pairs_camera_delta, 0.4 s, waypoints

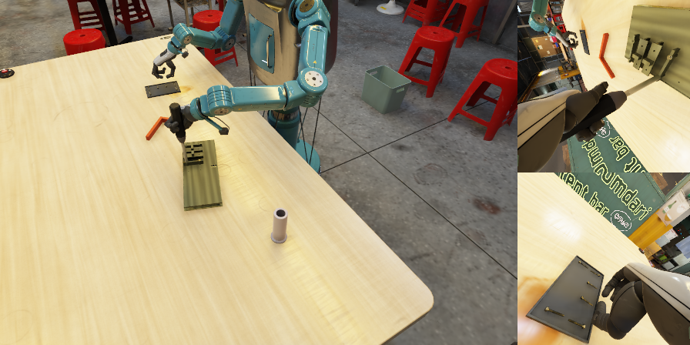R -430 -430 1560, -4 71 70, -98 9 -15, 3, tips 17 33 107, 18 60 108, 6 44 74. L -291 -114 1047, -73 68 2, 45 51 -73, 0, tips 66 -96 78, 21 -32 74, 5 -29 65. Base. Camera 833, 1 -71 -71

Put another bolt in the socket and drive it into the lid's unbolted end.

R: position x=+4 y=+28 z=+6 rotation rx=+0.0 ry=+1.6 rz=+0.8 thumb thumb_x=+0 thumb_y=+0 thumb_z=+0 index index_x=+0 index_y=+0 index_z=+0 middle middle_x=+0 middle_y=+0 middle_z=+0 | L: position x=-1 y=-6 z=+1 rotation rx=-1.7 ry=+0.5 rz=-0.4 thumb thumb_x=-1 thumb_y=+1 thumb_z=+2 index index_x=+0 index_y=-1 index_z=-8 middle middle_x=+1 middle_y=-6 middle_z=-8 | base forward=+0 left=+0 turn_left=+0.0
